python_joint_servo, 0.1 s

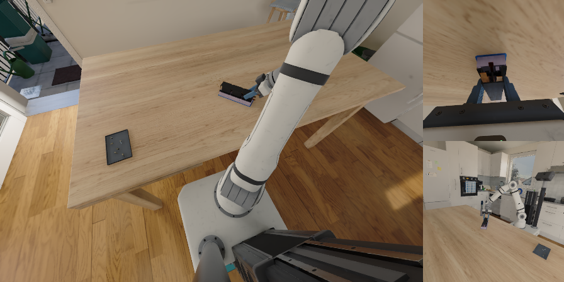R joints 50 19 118 50 57 55, 454 -243 809, 47 43 -77, -66 75 1, 37. Torso joints 291. Base. Camera -13 126 1307, 48 -18 -86, -35 -94 0
arm.servo_j([0.865, 0.333, 2.062, 0.874, 0.986, 0.964])
arm.gripper.move(0.037)
torso.move(0.291)
base.move(0.000, 0.000, 0.000)

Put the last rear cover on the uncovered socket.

arm.servo_j([0.865, 0.335, 2.063, 0.875, 0.985, 0.962])
arm.gripper.move(0.051)
